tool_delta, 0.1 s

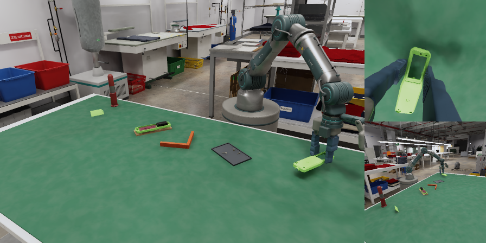R 523 540 793, 5 99 -9, 46 -11 -88, 41. Base. Camera 588, -1 43 90, 100 2 0

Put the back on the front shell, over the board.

R496495499500500500496
